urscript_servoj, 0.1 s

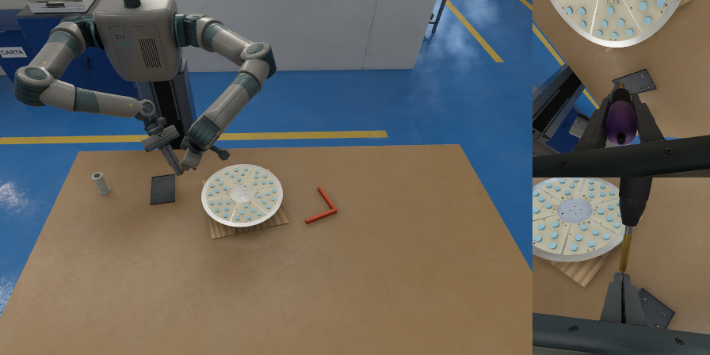R joints 97 2 -118 115 38 -58 -82, 546 165 111, 49 41 -77, 63 -77 -1, 2. L joints 101 37 -109 73 133 -91 -71, 619 228 237, -41 -35 -84, 90 -28 -32, 35. Torso joints 685. Base. Camera 1496 467 1109, -67 2 -74, 3 100 0
servoj([1.6855, 0.0418, -2.0645, 2.0092, 0.6549, -1.0115, -1.4366]) # right
rq_move(251) # right
servoj([1.7699, 0.6541, -1.8956, 1.2827, 2.3270, -1.5917, -1.2384]) # left
rq_move(185) # left
set_torso([0.685])
set_base([0.000, 0.000, 0.0000])

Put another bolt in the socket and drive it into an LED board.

servoj([1.6876, 0.0405, -2.0629, 2.0086, 0.6579, -1.0113, -1.4372]) # right
rq_move(249) # right
servoj([1.7705, 0.6540, -1.8948, 1.2811, 2.3288, -1.5938, -1.2388]) # left
rq_move(255) # left
set_base([0.000, 0.000, -0.0004])
